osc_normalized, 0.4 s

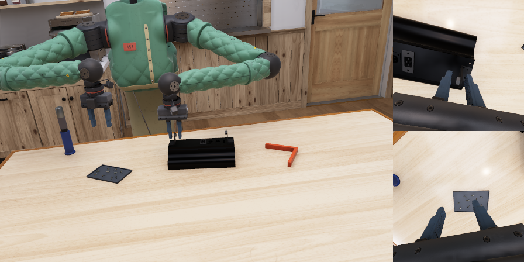R 679 -151 182, 0 0 -100, 35 94 0, 54. L 706 128 108, 0 -1 -100, -18 -98 1, 27. Base. Camera 1909 113 635, -92 8 -39, 12 99 -8

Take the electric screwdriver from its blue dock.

[0.000, -0.013, -0.002, 0.000, 0.001, -0.021, 0.01, 0.001, 0.002, 0.007, 0.000, 0.000, 0.000, 0.52, 0.000, 0.000, 0.000]
